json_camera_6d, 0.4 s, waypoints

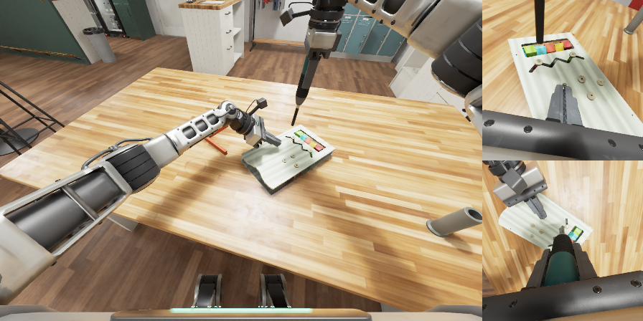R 184 -228 467, -1 64 77, 17 -75 63, 34. L 126 -66 585, 83 36 43, 0 77 -64, 2. Base. Head 0 50. Camera 476, 0 -64 -77
{"right": {"position": [0.184, -0.228, 0.467], "rotation": [-0.985, -0.135, 0.106, 0.172, -0.754, 0.634], "gripper": 0.034}, "left": {"position": [0.126, -0.066, 0.585], "rotation": [0.558, -0.534, -0.635, 0.002, 0.767, -0.642], "gripper": 0.002}, "base": [0.000, 0.000, 0.000], "head": [0.000, 0.872]}

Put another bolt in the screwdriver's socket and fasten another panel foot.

{"right": {"position": [0.098, -0.223, 0.434], "rotation": [-0.985, -0.134, 0.108, 0.172, -0.753, 0.636], "gripper": 0.000}, "left": {"position": [0.067, -0.091, 0.566], "rotation": [0.249, -0.625, -0.739, -0.007, 0.762, -0.647], "gripper": 0.000}, "base": [0.000, 0.000, 0.000], "head": [0.001, 0.870]}
